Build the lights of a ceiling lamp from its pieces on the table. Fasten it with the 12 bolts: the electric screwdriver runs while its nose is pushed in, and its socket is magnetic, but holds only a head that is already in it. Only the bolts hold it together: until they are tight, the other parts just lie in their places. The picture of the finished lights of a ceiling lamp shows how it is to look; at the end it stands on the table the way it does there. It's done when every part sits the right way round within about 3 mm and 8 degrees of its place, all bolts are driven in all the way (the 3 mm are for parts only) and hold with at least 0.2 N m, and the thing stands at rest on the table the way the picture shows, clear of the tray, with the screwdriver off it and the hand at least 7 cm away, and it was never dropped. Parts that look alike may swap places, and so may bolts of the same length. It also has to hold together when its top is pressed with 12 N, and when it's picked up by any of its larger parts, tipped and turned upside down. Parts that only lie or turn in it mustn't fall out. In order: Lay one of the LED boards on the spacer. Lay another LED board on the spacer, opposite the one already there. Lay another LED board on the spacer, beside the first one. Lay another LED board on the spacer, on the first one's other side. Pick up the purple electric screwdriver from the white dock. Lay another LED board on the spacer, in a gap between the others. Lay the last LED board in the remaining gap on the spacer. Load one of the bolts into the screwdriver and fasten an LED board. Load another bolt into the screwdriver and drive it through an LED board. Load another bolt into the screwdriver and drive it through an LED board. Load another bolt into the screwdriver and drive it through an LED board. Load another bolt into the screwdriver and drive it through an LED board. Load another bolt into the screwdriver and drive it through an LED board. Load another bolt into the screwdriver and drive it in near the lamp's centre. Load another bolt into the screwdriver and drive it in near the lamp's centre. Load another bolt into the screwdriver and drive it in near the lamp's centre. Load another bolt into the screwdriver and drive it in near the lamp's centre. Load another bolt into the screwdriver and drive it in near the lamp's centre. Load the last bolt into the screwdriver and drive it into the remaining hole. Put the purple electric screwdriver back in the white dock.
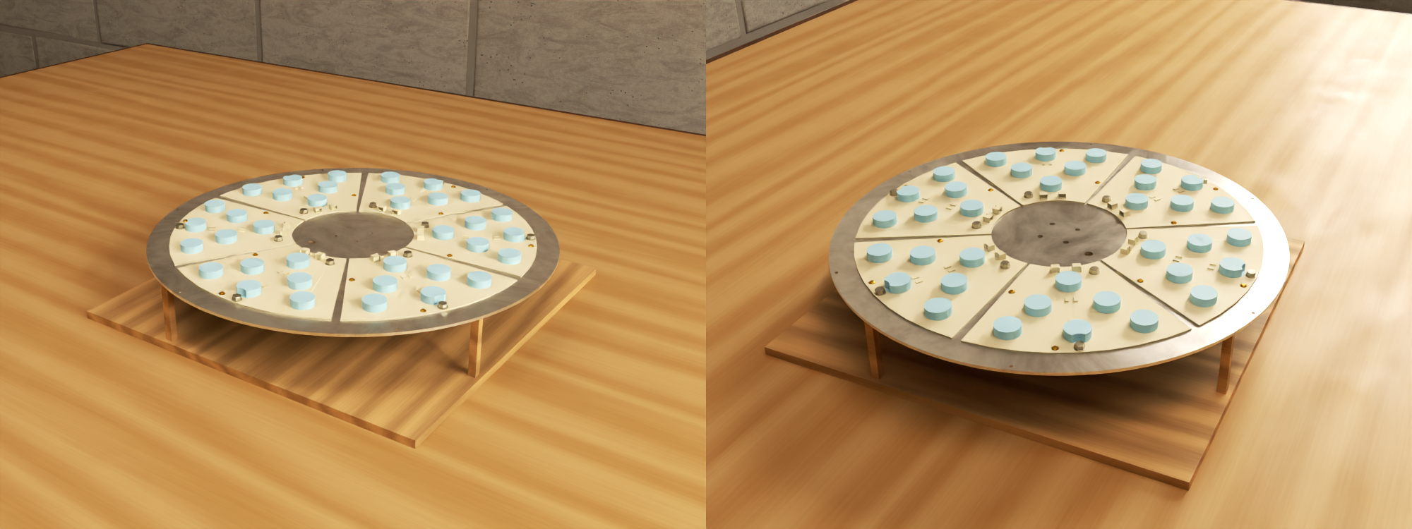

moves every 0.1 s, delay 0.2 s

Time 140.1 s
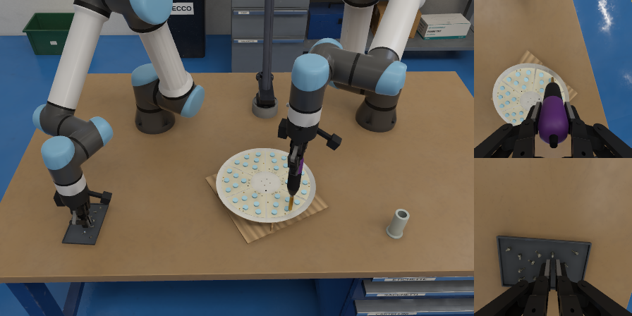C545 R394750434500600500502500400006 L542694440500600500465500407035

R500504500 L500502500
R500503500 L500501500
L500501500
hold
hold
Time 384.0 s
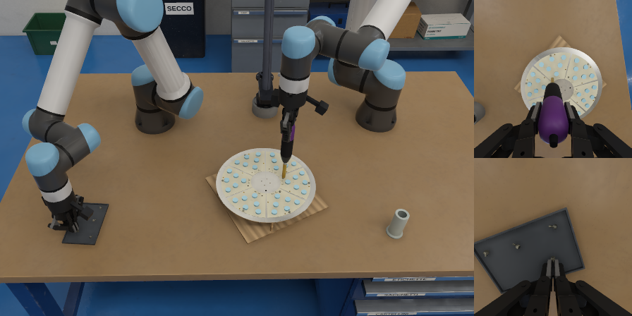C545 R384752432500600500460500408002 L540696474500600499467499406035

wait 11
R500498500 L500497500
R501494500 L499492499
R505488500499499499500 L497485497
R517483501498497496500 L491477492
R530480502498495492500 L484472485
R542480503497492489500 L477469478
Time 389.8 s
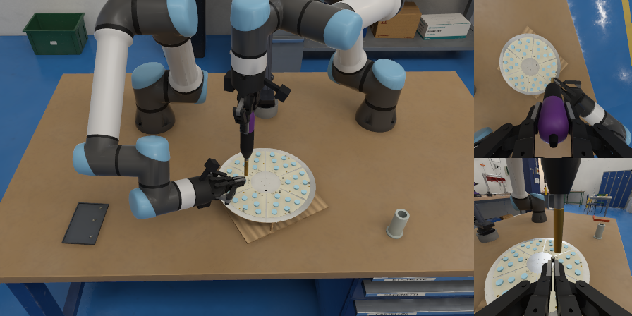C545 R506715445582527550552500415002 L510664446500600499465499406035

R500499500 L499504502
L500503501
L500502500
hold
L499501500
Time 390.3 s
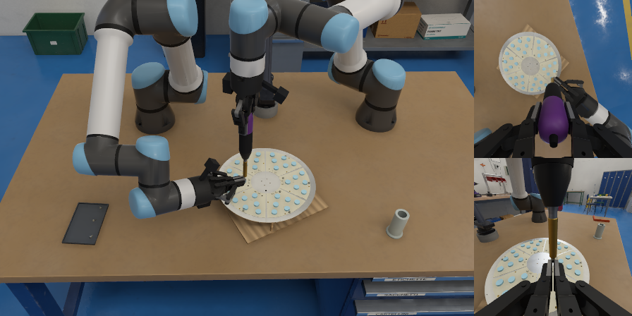C545 R506715445582527550552500415002 L509666447500600499465499406035

hold
L498501499
L498501499500502501500
L499501499500509501500
L500500500500517500500
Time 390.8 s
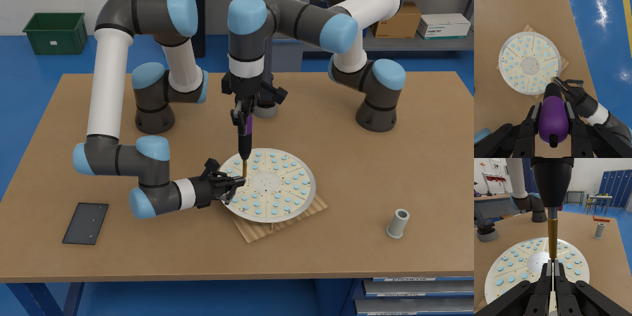C545 R506715445582527550552500415002 L509666447500600499464499407035

L500501500500527500500
L500501501500535500500
L500501501500538500500
L500501500500539500500
L500501500500538500500
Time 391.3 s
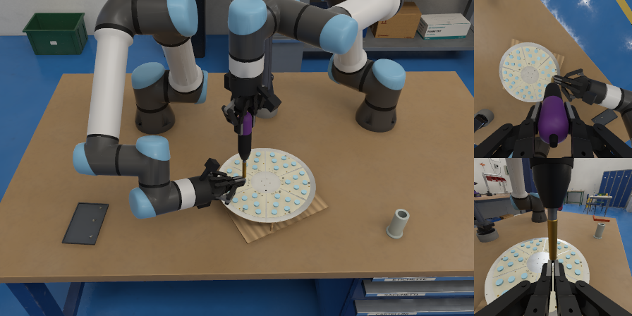C545 R506715445582527550552500415002 L509666447500600499421499439035

L499501500500538499500
L499500501500539499500
L500501501500534500500
L500501500500520500500
L500501500
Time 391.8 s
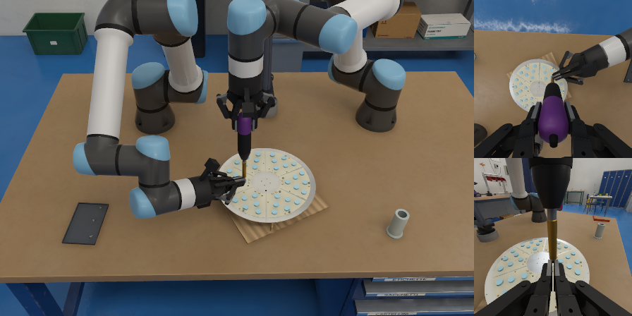C545 R506715445582527550552500415002 L508666447500600499400500506035

hold
hold
hold
hold
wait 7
L500501500500498500500
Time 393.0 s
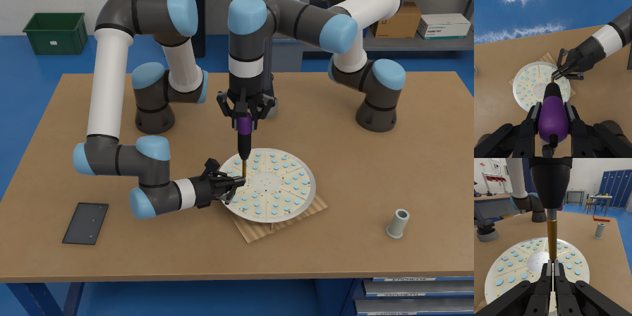C545 R506715445582527550552500415002 L508666447500600499401500511035

L500500500500490500500
L500499499500481500500
L500499499500471500500
L500500499500465501500
L501500500500462501500
L501500500500462501500
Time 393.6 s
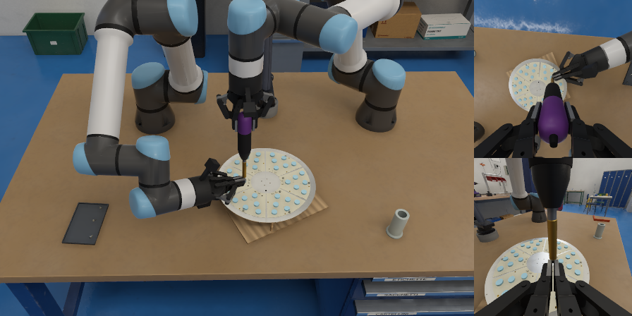C545 R506715445582527550552500415002 L508666447500600499403500476035

L500500500500462500500
L500500500501461500500
L501501500501462501500
L501500500500467501500
L500500500500482500500
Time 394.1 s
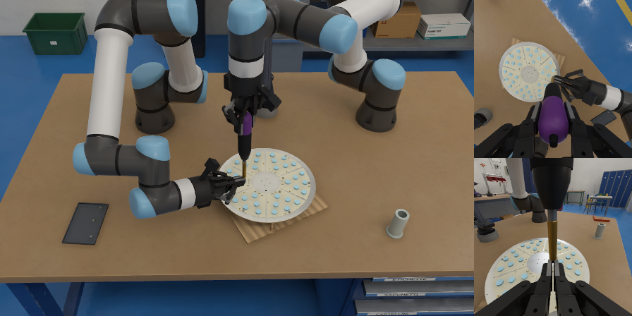C545 R506715445582527550552500415002 L509667447500600499444499417035

hold
L500500500500499500500
hold
hold
hold
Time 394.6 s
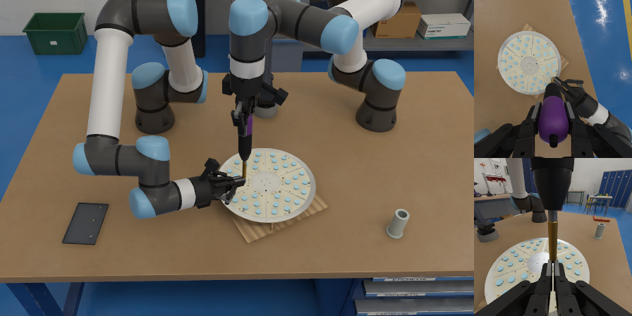C545 R506715445582527550552500415002 L509667447500600498465498406035

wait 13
R500500500500500500514
R500500500500500500508
hold
hold
hold
R497503498 L500494500
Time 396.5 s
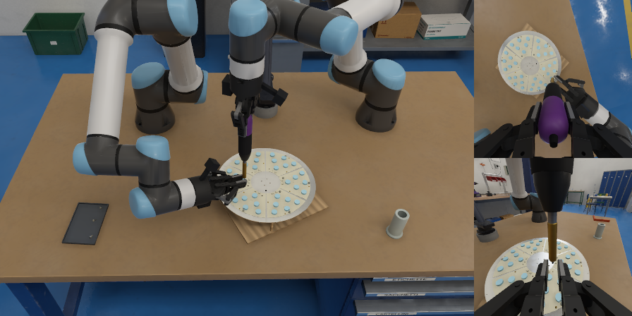C545 R506715445582527550552500415014 L509667447500600499465499406035

R493506496 L500489500
R485509494500497501500 L502489503
R477512494499493502500 L505492508
R470513496496485504500 L510500517
R466512499494477507496 L514510525
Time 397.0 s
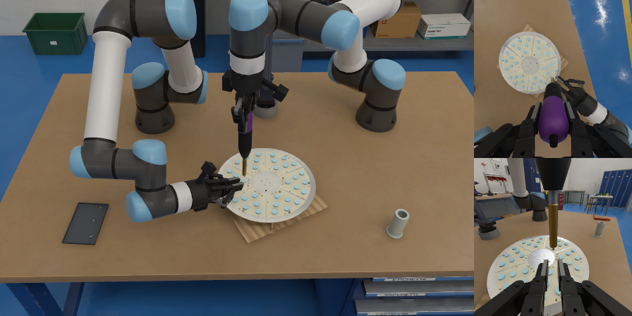C545 R501718443580528552555500416014 L509664448500600498465499406035

R465511501492471508500 L517519531
R465510501491468508500 L519523534
R464508501489466508500 L520524536
R463508501488465506500 L521524536501500500500
R463509501487464505500 L520525536
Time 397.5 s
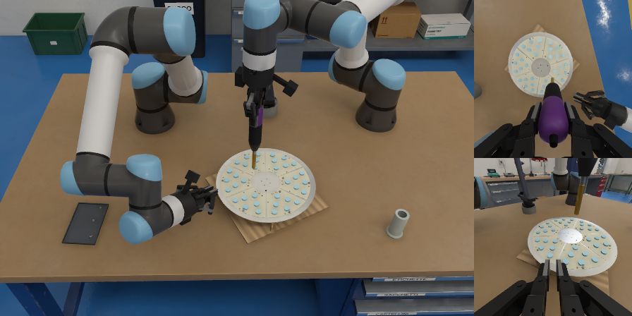C545 R482724442545545577587499450010 L518673463500600498465498406035

R464509501487465503500 L519526535
R464508500487466502500 L516524530
R463508500486465500500 L513522522
R464507500486465498500 L508518513
R465507499486465497500 L504513505
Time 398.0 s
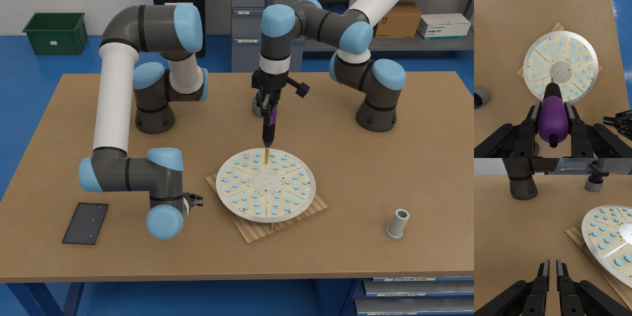C545 R462729442492566575599499511010 L528687482499600499465499406035

R466508498487465495500 L501505501
R466507498488465494500 L500501500
R465507499489465493500
R465507499489466491500
R467507500491466489500
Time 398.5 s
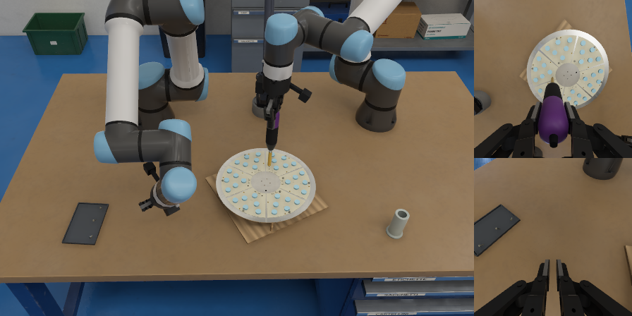C545 R443733442461582542572499569010 L530693484499600499465499406035

R466506500492465489500
R466507500494466488500
R467507500496466488500
R468507500498466488500
R467507500499466487500
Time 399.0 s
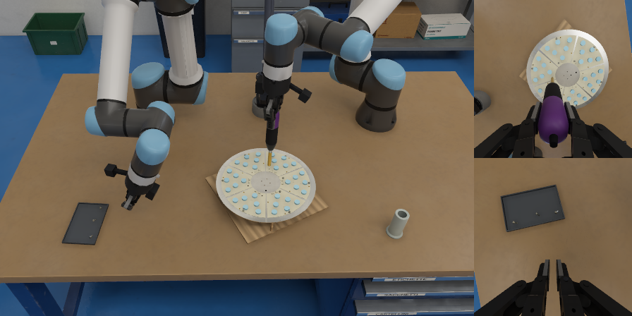C545 R424737441466594507517499598010 L530693484499600499465499406035

R467508500501466487500
R467509501503466488500
R469512501504469489500
R472515501505473490500
R481514501504480494500
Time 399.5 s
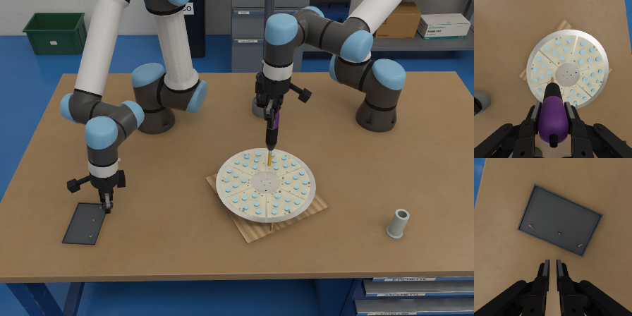C545 R406742442490599496454499589010 L530693484499600499465499406035

R490512501502488497500
R497507501501494499500
hold
R500500500500500500500
hold
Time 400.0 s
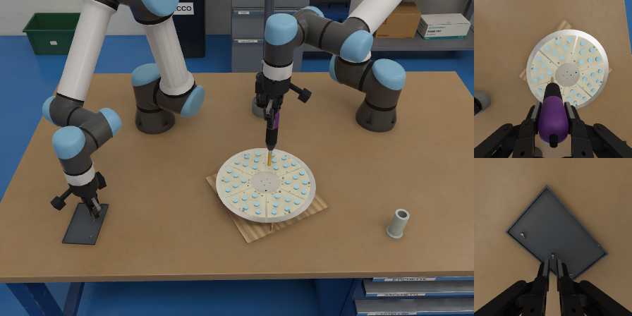C545 R398748442499600500432500573010 L529693484500600499465499406035

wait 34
R499502499500502500500 L501500500
R498505498500503500500 L501502500
R498506498501503500500 L501503500
R499505498 L501503500
R500505499500501500500 L501503500
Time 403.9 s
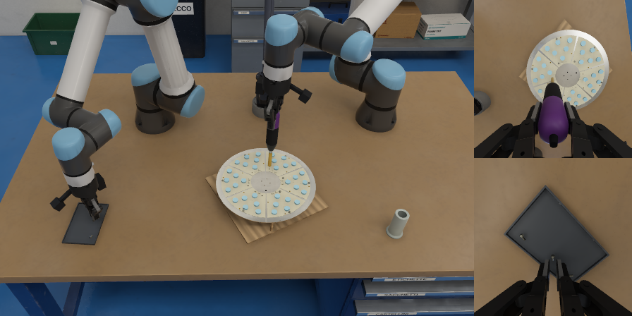C545 R398749442499600500435499576010 L530694484500600499465499406035

R500505500 L500503500
R500504500 L500502500
L500501500
R500501500
hold
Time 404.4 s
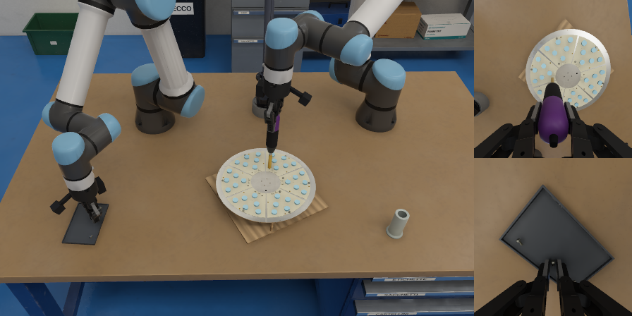C545 R398751441499600501436499577010 L530696484499600499465499406035

hold
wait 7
L500500500
L500502500
L500503500
L500504500
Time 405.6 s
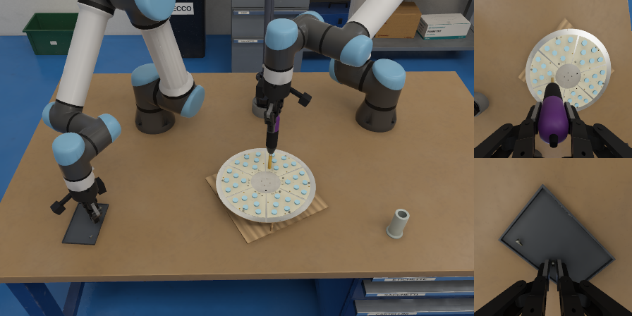C545 R398752441499600500436499577010 L530696484499600499465499406035

L500505500
hold
L501503500
L501504500
hold
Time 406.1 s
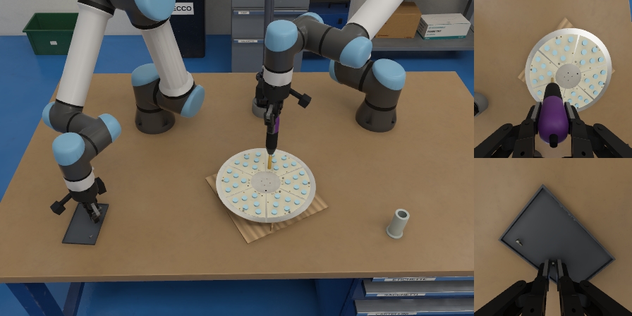C545 R398752441499600500436499577010 L530697484499600499465499406035

L500504501
hold
L500505500
hold
hold
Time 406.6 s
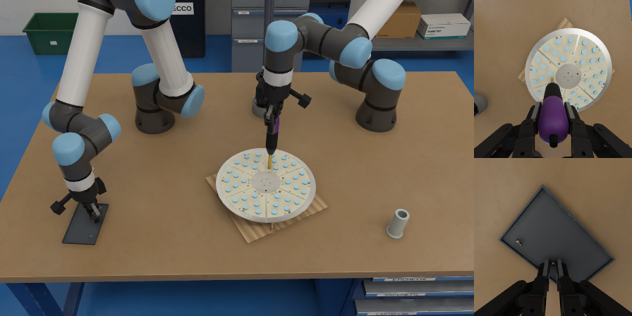C545 R398752441499600500436499577010 L530697484499600499465499406035

hold
hold
L501505501
hold
hold
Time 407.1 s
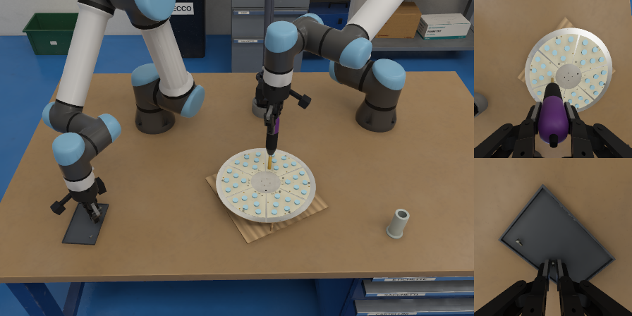C545 R398752441499600500436499577010 L530698484499600499465499406035

L500504500
L500505500
hold
hold
hold
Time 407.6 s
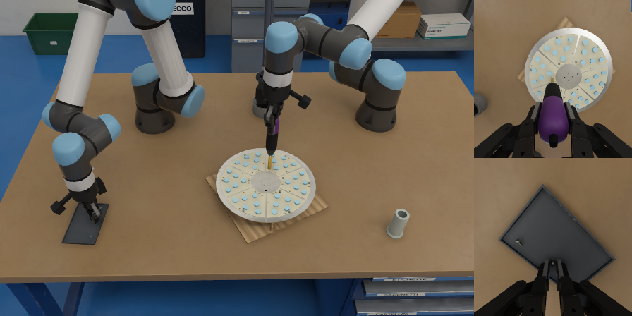C545 R398752441499600500436499577010 L530698484499600499465499406035

L501505500
hold
L500505501
L500505501
hold
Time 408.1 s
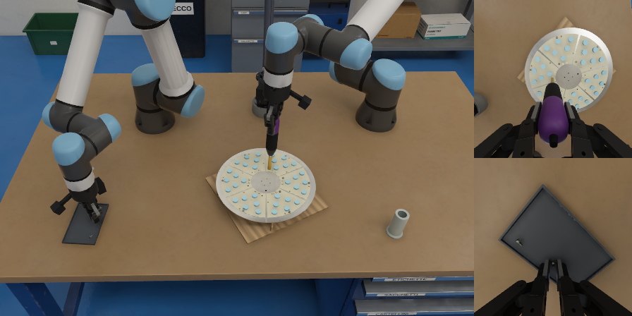C545 R398752441499600500436499577010 L530698484499600499466499406035

hold
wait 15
L501503500
L501501500
L500499500500499499500
L500499500500498499500
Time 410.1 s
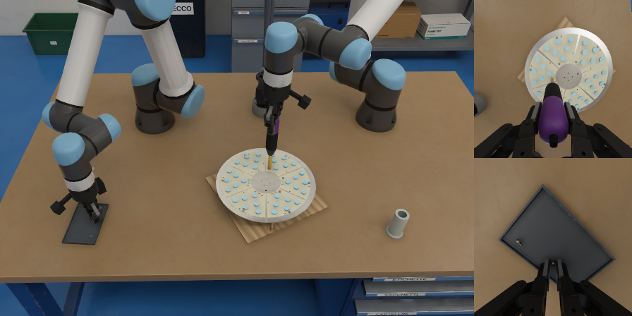C545 R398752441499600500436499577010 L530698484499600499465499406035

L501499500
L501498500500499500500
L500497501500499499500
L500496500
L500495500
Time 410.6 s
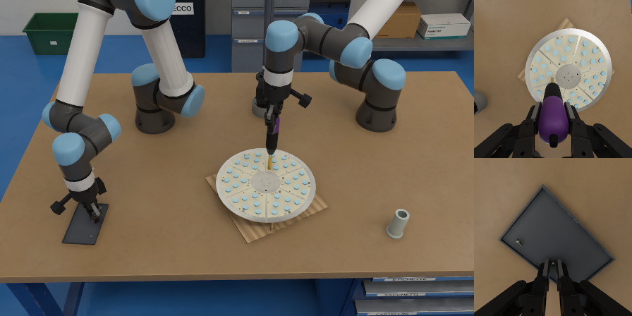C545 R398752441499600500436499577010 L530697484499600499468499405035

L501495500
hold
hold
hold
hold
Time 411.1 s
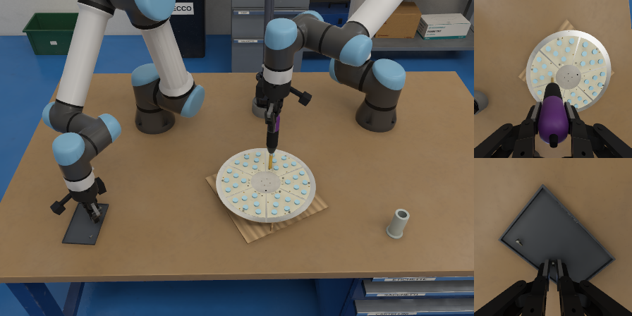C545 R398752441499600500436499577010 L530696484500600499468499405035

hold
hold
R500500500500500500490
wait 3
R500499500
R500495500
R498493500
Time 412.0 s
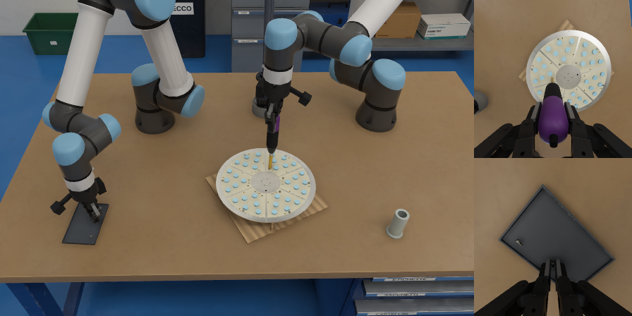C545 R398751441499600501436499577006 L530696484500600499468499405035

R495496501
R492500501
R495504501499500500500
R498506500
hold
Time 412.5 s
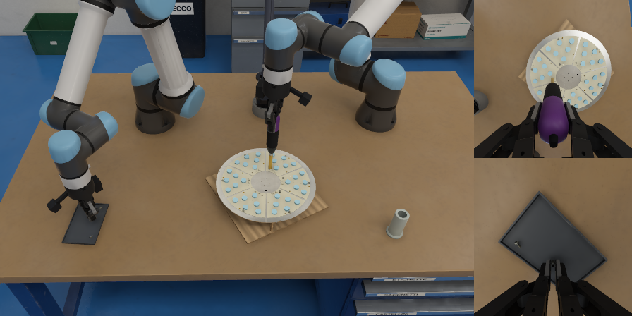C545 R395750442500600500436500577006 L530696484500600499468499405035

R500501500
hold
hold
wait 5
R500500500500500500515
R500500500500500500503
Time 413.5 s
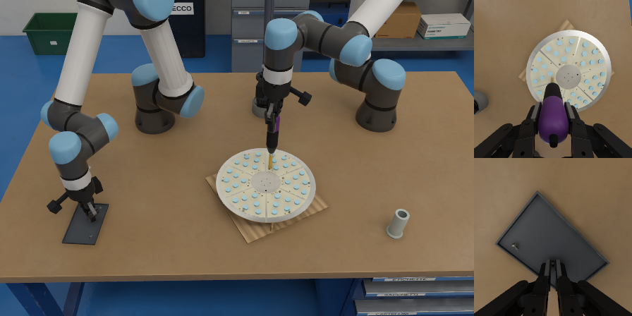C545 R395751442499600500436500577006 L530696484500600499468499405035

hold
hold
hold
R500498500
R500493501
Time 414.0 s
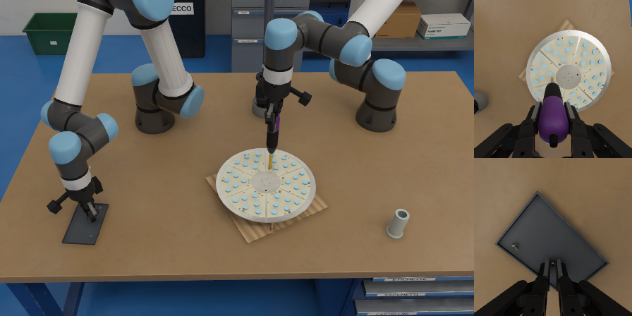C545 R395751442499600500436500577009 L530696484500600499468499405035

R503491503
R506493505501501500500
R505497504
R502499502
hold
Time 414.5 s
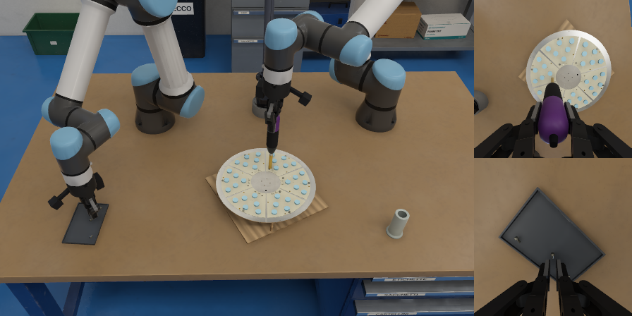C545 R397748443499600500437499577009 L530696484500600499468499405035

hold
R500500499500500500503
R500500499500500500503
R500500500500500500496
hold
hold
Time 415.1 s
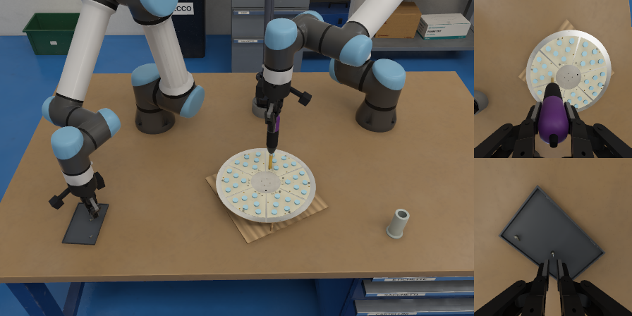C545 R397748443499600500437499577006 L530696484500600499468499405035

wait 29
R500501500
R501503500500501500500
R501504499
R500505499500501500500
R500505500
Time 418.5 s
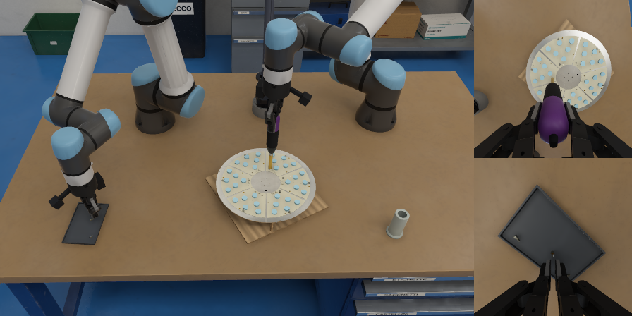C545 R397749443499600500437499578006 L530696484500600499468499405035

R500505500
R500504500
hold
R500501500
hold
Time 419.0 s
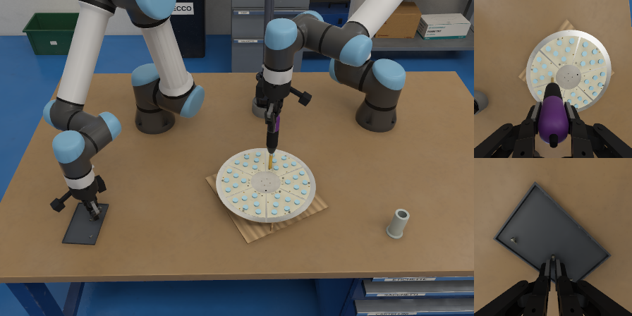C545 R397752443499600501438499578006 L530696484500600499468499405035

hold
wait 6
R500500500499501500500
hold
hold
R498500500
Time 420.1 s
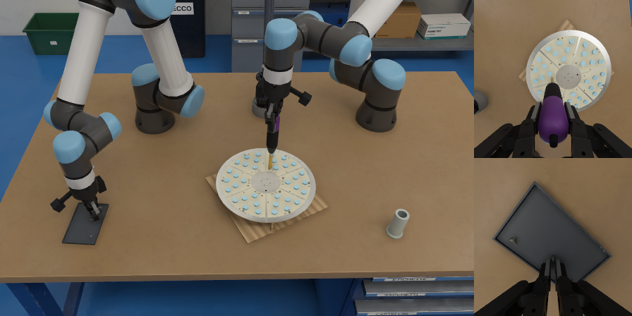C545 R397752443499600500438500579006 L530696484500600499468499405035

hold
R498500500
hold
R499501500500500500494
hold
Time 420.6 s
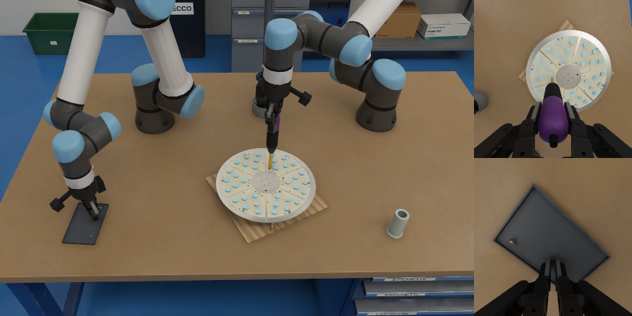C545 R397752443499600500438500579006 L530696484500600499468499405035

R500500501
hold
hold
hold
hold
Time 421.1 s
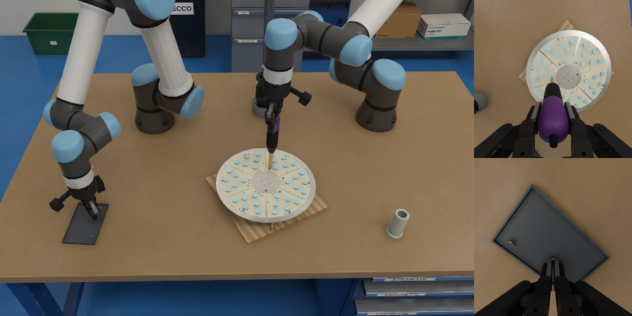C545 R397752443499600500438500579002 L530696484500600499468499405035

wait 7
R500497500 L499495500
R501492500500501500500 L499490499
R507486499499505501500 L497482493
R517481499498511503500 L492474484
R527481499497519507500 L487470475
R532484499496526510500 L484469469500501500500
R534487499496531512500 L482469466
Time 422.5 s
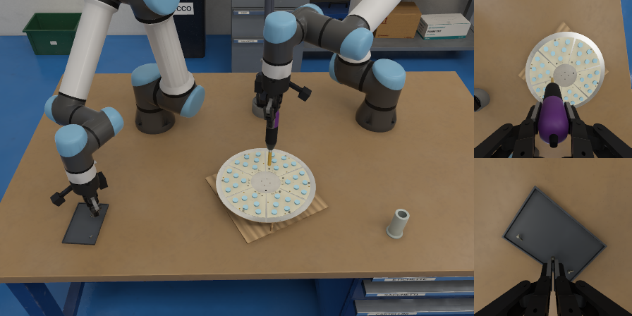C545 R402745443495600497449500586002 L528687479500600499468499405035

R537488499497534513500 L481468464
R537488500499534514500 L481469464500501501500
R537489500501534513500 L481470464
R537489500502534513500 L483472466499501500500
R537489500504534513500 L485476470
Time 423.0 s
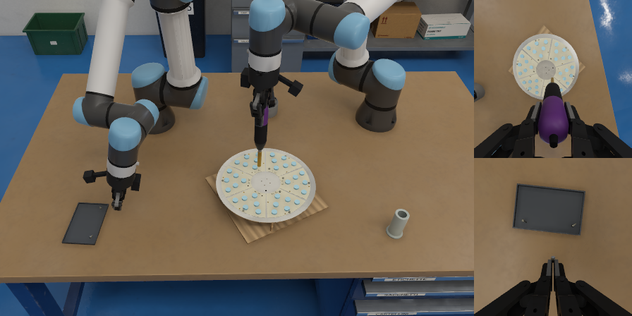C545 R422738443470595502508500600002 L518670460500600499466499406035

R538489500506534512500 L487483475
R538490500509535511500 L489493480
R538490501510536510500 L493501488500501501500
R538490502512536508500 L497506494
R538489501513535506500 L499505498
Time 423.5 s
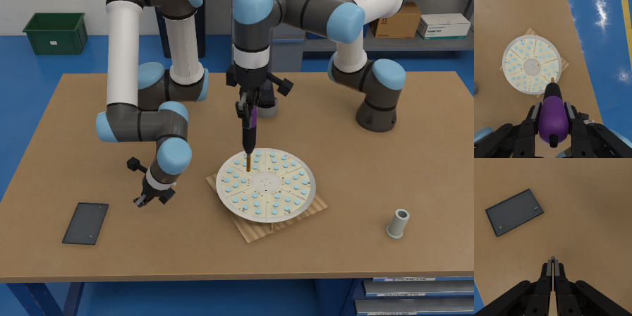C545 R443732442459585533566502575002 L510661446500600499465499406035

R539489501514536505500 L500502500
R539489501514535504500
R540489501515536502500
R540489500516537500500
R540489499515536498500
